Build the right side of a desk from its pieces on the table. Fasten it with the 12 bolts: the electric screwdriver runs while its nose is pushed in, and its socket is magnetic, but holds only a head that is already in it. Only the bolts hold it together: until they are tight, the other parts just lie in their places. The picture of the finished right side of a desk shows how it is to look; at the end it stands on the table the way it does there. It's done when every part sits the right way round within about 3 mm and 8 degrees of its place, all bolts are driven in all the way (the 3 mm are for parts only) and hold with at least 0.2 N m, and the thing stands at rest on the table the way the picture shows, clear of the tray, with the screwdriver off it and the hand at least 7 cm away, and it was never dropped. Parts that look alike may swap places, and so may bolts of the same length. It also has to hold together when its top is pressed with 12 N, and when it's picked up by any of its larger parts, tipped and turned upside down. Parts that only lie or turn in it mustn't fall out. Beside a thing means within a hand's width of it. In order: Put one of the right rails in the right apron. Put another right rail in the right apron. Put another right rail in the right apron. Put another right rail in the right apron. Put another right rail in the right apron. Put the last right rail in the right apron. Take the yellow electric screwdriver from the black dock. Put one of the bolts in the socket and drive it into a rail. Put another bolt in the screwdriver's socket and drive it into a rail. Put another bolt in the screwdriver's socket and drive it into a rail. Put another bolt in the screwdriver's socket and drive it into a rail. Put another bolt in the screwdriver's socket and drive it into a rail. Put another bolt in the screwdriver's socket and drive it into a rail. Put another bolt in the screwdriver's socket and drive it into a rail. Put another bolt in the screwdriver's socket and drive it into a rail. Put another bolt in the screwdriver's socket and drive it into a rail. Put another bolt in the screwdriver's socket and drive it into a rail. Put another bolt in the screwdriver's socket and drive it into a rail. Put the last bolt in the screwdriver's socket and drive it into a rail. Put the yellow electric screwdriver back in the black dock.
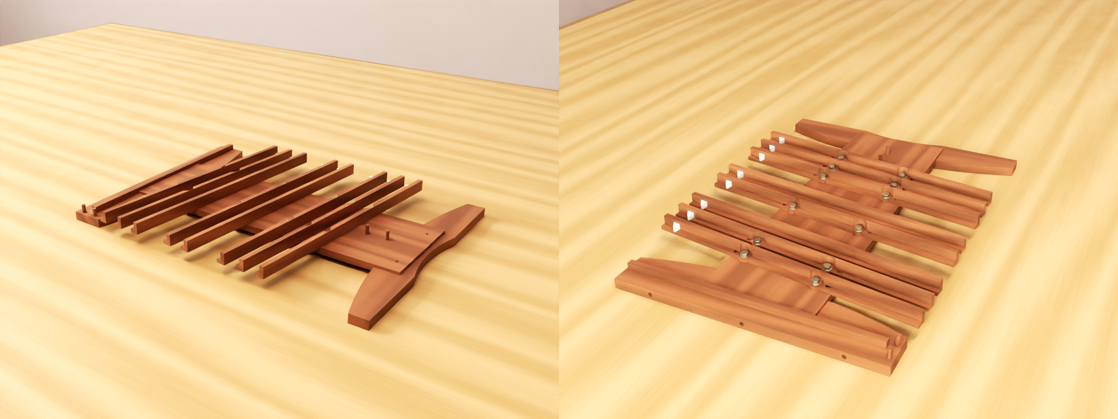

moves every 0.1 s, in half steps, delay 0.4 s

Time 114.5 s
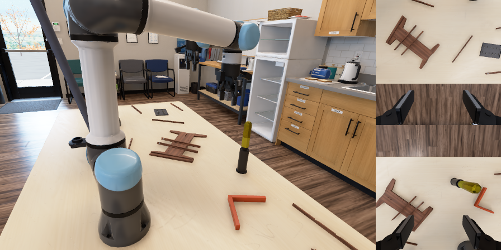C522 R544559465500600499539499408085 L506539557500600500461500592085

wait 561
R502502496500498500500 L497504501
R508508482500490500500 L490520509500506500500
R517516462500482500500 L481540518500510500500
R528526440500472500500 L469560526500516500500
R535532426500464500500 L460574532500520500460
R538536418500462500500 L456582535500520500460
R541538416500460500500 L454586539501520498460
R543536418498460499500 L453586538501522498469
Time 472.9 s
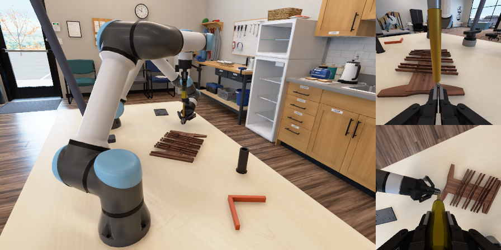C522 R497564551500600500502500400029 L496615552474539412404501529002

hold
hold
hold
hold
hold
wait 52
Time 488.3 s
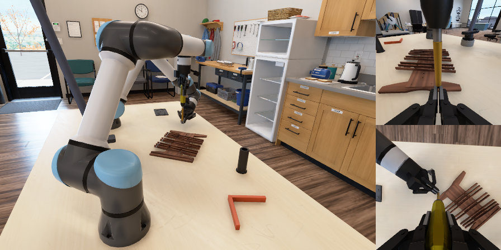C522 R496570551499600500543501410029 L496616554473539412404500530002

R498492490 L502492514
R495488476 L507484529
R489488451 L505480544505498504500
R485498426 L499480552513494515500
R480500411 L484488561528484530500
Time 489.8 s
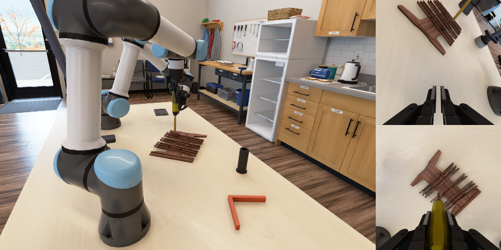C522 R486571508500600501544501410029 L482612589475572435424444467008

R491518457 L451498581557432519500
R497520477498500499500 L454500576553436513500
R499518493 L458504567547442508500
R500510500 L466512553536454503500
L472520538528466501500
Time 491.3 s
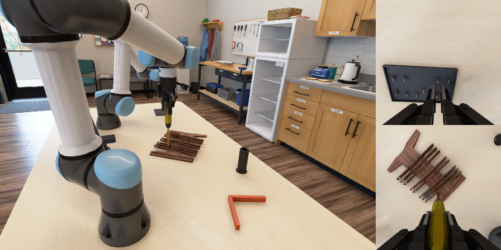C522 R481577482500600500544500410029 L456622630484598494532499405008

hold
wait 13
R499502502
R499506502
R500508500
R500510500
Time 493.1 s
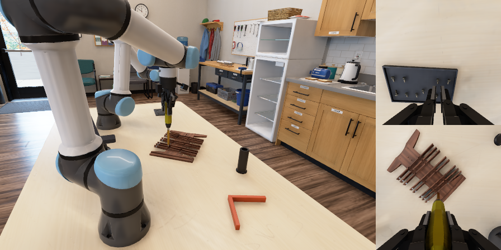C522 R481577482500600500544500410029 L456622629484599494532500405008

R500510500
R500510500
R500508500
R500510500
R499508502
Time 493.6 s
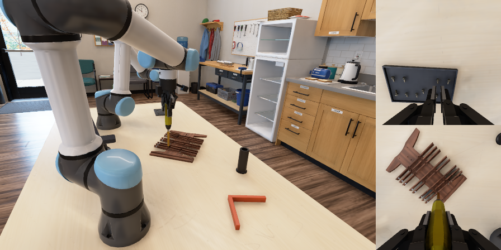C522 R481579482500600500544500410029 L456622629484599494532500405008

R499508502
R500508500
R500508500
R500508500
R499510502
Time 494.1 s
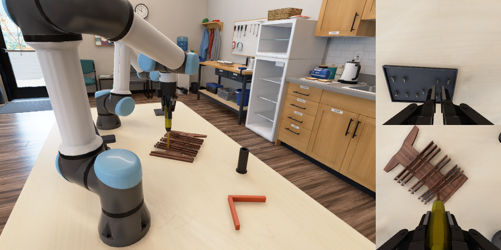C522 R480582482500600500544500410029 L456622629484599494532500405008

hold
hold
hold
hold
hold
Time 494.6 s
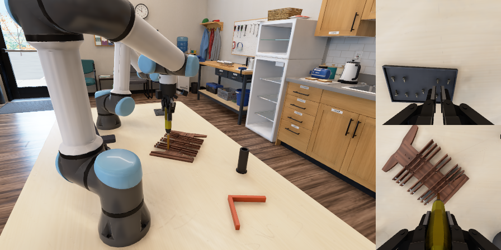C522 R480584483500600500544500410029 L456622629484599494532500405008

R500508500
hold
R500508500
R498508499
hold
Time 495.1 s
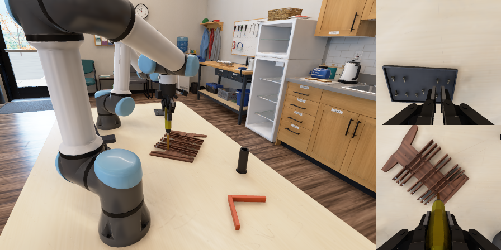C522 R480584483500600500544500410029 L456622629484599494532500405008

R500508500
R500510500
hold
hold
hold
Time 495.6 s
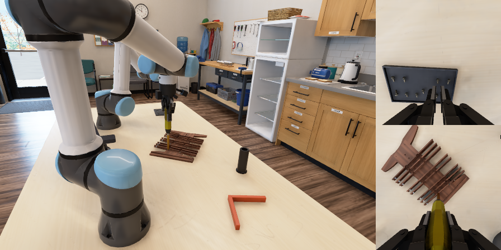C522 R480584483501600500544499410029 L456622629484599494532500405008

hold
hold
R500510500
hold
hold
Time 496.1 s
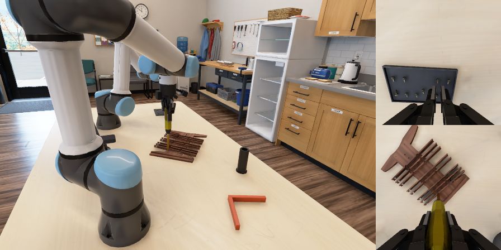C522 R480584483500600500544499410029 L456622629484599494532500405008

hold
hold
hold
hold
R498510499
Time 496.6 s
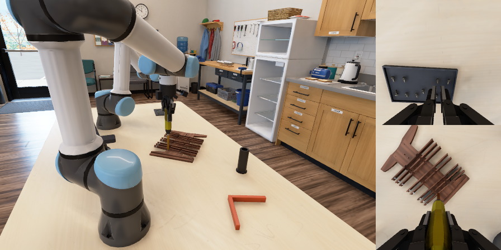C522 R480585483500600500544499410029 L456622629484599494532500405008

hold
hold
R500508500
hold
R500510500
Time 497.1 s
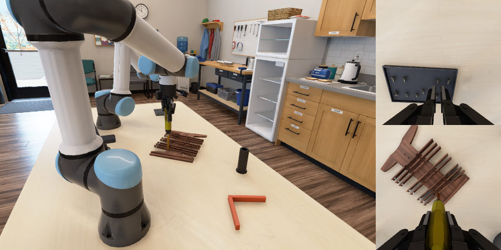C522 R480585483500600500544499410029 L456622629484599494532500405008

hold
hold
hold
hold
hold
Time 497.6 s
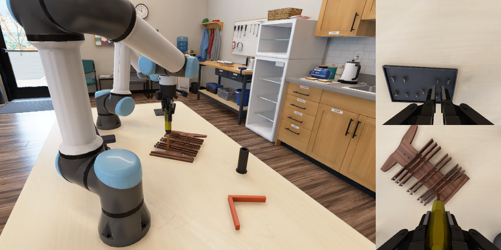C522 R480585483500600500544499410029 L456622629484599494532500405008

hold
hold
hold
hold
hold
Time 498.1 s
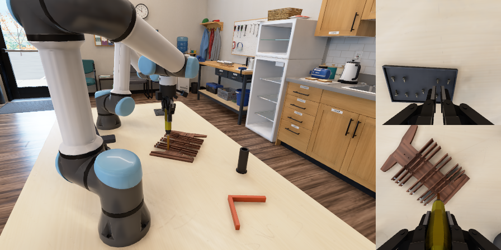C522 R480585483500600500544499410029 L456622629484599494532500405008

hold
hold
hold
hold
hold
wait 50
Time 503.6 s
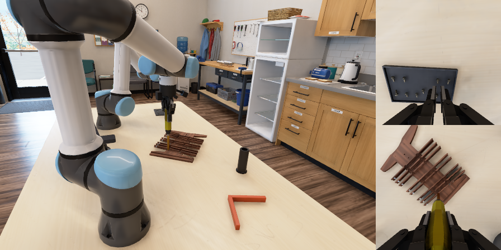C522 R480585483500600500544499410029 L456622629484599494532500405008

hold
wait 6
L500504500500498500500
L498512499500494500500
L496516498500494500500
L496514498
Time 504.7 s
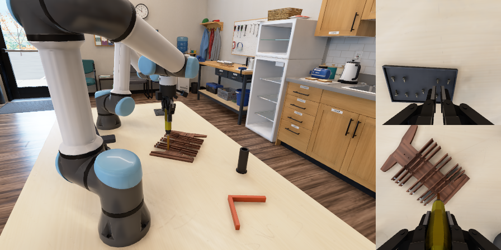C522 R480585483500600500544499410029 L456622629484599494532500405008

L498512499
L499508502
L501506503
L502504501
L500504500
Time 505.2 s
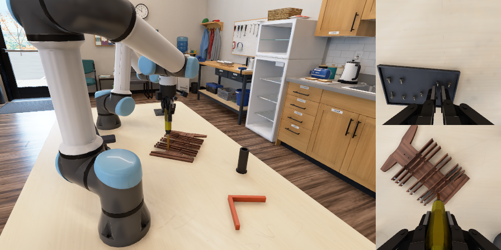C522 R480585483500600500544500410029 L456625629484599494535500406008

L500504500
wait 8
L500504500500500500492
hold
hold
L500498500
hold
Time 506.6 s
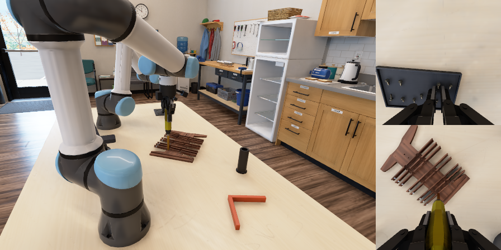C522 R480585483500600500544500410029 L456626630484599494535500406008

L500506500
hold
R500498500500500500500 L500500500
L500502500
hold
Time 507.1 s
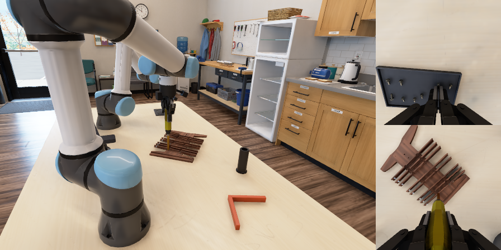C522 R480585483500600500544500410029 L456626630484599494535500406002

hold
hold
hold
hold
hold
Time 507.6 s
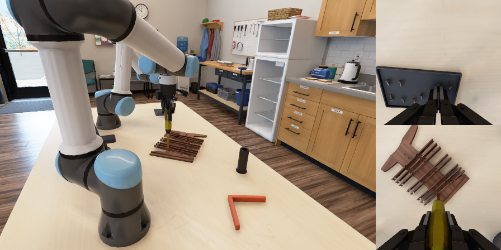C522 R480584483500600499544499410029 L456626630484599494535500406002

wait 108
R500506500
R500508500
hold
hold
R500508500
hold
hold
hold
hold
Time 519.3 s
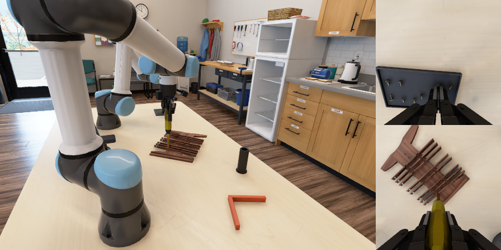C522 R480585483500600499544499410029 L456626630484599494535500406002

hold
hold
R499508497
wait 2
R500508500
hold
R500510500
L500498500
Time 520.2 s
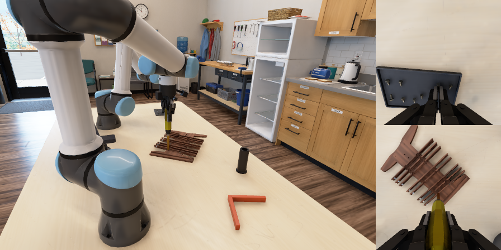C522 R480585483500600500544499410029 L456626630484599494535500406002

L502482501
L504464502
L504446500
L507438490497502501500
L512452457489518500500
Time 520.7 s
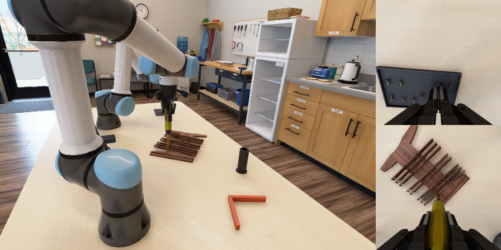C522 R480585483500600499544499410029 L456625630484599494535500406002

L519474423478534499500
L521490407474542500500
L521496402473542497500
L521500402472542494500
L522502400470542493500
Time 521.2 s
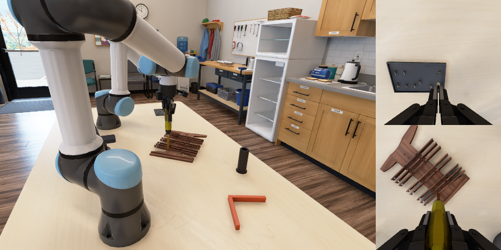C522 R480585483500600499544499410029 L458612623484598491526495404002

L524502401471542492500
L526502402470542489500
L524504401471540487500
L521504402471538487500
L522504400470540484500
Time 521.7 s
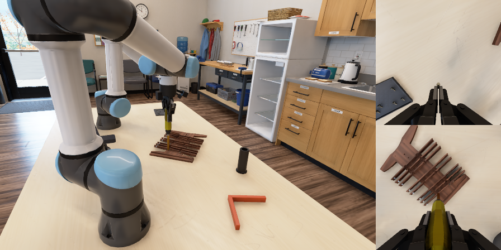C522 R480585483500600499544499410029 L464612597480595475487472405002

L524504401468540484500
L524504401469538482500
L525504399469536480500
R499508497 L527502398470536478500
L526502400468536477500
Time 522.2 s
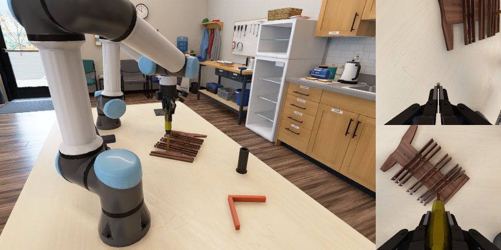C522 R480585483500600499544499410029 L471612570478589459449454428002

L524502401468534477500
R500508500 L523504403469532476500
L526504402468532473500
R500510500 L527506403468530473500
L527504403468528473500
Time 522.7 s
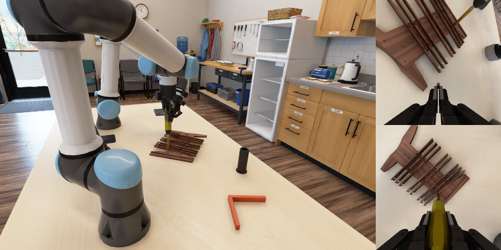C522 R480585483500600500544499410029 L477613543476579444421451464002

L526504402469528471500
L523504403468526468500
R499508497 L522504405468526468500
L521504413472522470500
L520506424475518474500
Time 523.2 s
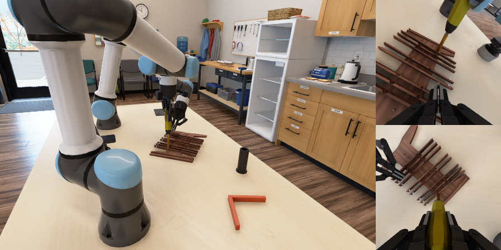C522 R480585483500600499544499410029 L484614517475568431405467502002

R500508500 L514516447482512481500
L508528466490506489500
L504528486
L502522496
L500514500498500499500
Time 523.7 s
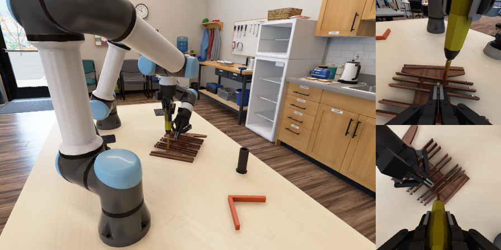C522 R480585483500600500544499410029 L490615494475556421404496528002

L500510500
L498508499
L498506499
L500504500
hold
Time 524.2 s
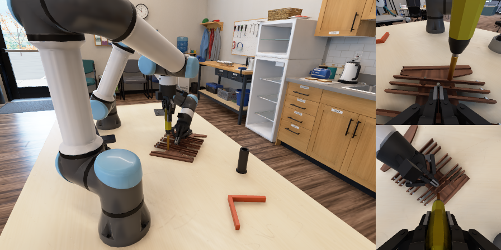C522 R480585483500600499544499410029 L490620491475554420404500530002

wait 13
R501510498
hold
hold
R498508499
hold
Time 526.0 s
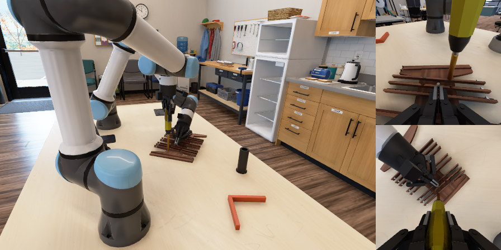C522 R480585483500600499544499410029 L490621491475554419404500530002

hold
R500510500
hold
hold
hold
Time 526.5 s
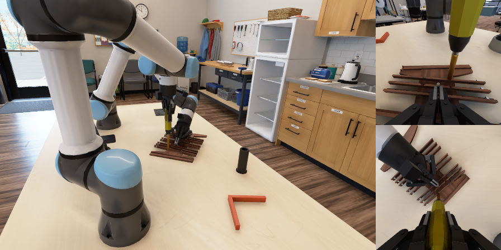C522 R480585483500600499544499410029 L490621491475554419404500530002

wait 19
R499504497
R500494496
R500482496
R499474497
R500458504
R505444519500502500500
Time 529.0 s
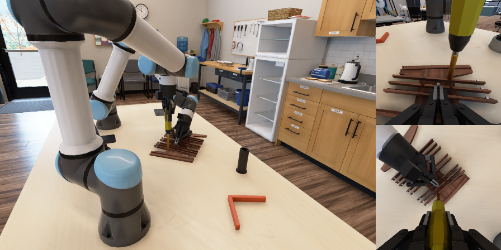C522 R480584483500600500544499410029 L490621491475554419404500530002

R507438538500506500500 L499498502
R514446563500508500500 L499482508
R522454580500510500500 L500472524
R521456586499512502500 L504480554496500500500
R520456588500512500500 L508492582492500503500
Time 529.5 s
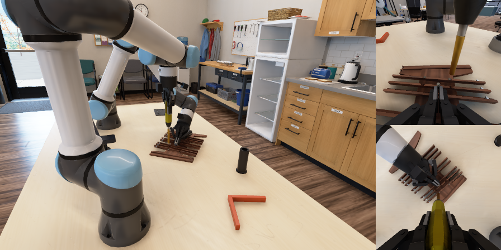C522 R481574485500600500543500410029 L490621491475554419404500530002

R522464588500510500500 L508498595491502505500
R523472591502512501500 L508498602492502503500
R522484595502512501500 L510500603492502503500
R522496595501512498500 L510500603491502505500
R522506595500512500500 L510500603491502505500
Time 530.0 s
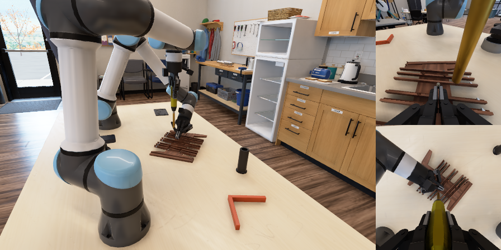C522 R486562507501600499533499406029 L491617505476551418404501529002

R522512590502512501500 L512500601492502503500
R518514582502510501500 L515500596492502503500
R515514570503510499500 L513500584492502503500
R513512556501508498500 L510500568493500501500
R511510544500506500500 L507500553495500502500
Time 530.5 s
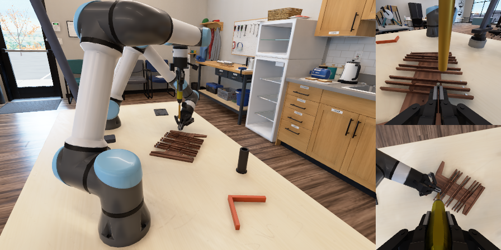C522 R492560533500600499522499402029 L494616532474544414404500529002

R509506534 L505500539
R506502520502502501500 L502498525497502501500
L501498512
R501498503 L501500503
hold
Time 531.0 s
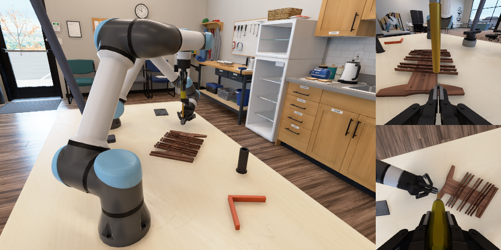C522 R496563549500600499515499401029 L496616552474538411404500529002

hold
hold
hold
hold
hold
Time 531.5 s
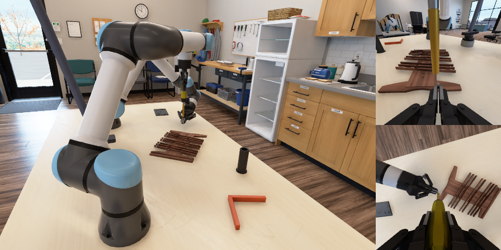C522 R497564551500600499514499401029 L496616554473538411404500529002

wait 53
R500500500500504500500
R498504499500514500500
R497510501500524500500
R497514503500530500500
R497518503500532500500
R497516503500528500500
R497510501500522500500
R500506500500516500500
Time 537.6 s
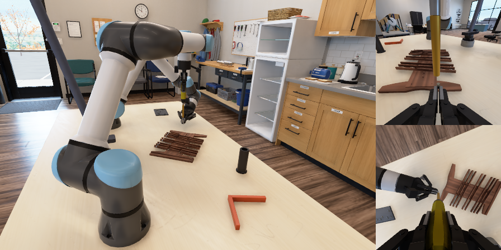C522 R496565551500600499501499400029 L496616554473538411404500529002

R500504500500510500500
hold
R500498500
hold
hold
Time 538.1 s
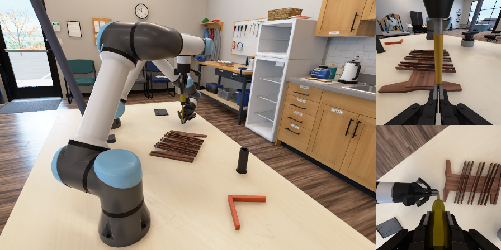C522 R496569551500600499481499402029 L496616554473538411404500529002

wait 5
R500500500
hold
R500502500
hold
hold
R500500500
hold
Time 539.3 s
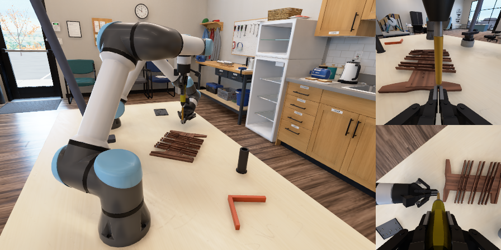C522 R496569551500600499479499402029 L496616554473538411404500529002

R501502498
R501502498
R500502500
R500502500
hold
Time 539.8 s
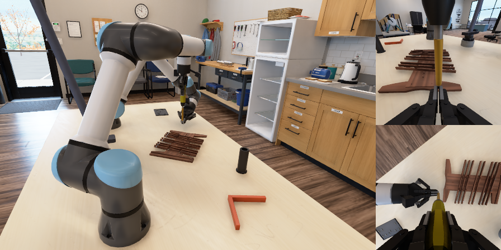C522 R496570551500600499479499402029 L496616554473538411404500529002

R500500500
hold
R500502500
L500498500
hold
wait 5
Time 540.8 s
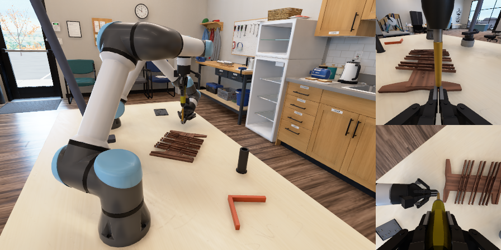C522 R496571551500600499479499402029 L496616554473538411404500529002

hold
R500500500
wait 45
L500500500500500500514
L500500500500500500508
hold
hold
hold
hold
hold
hold
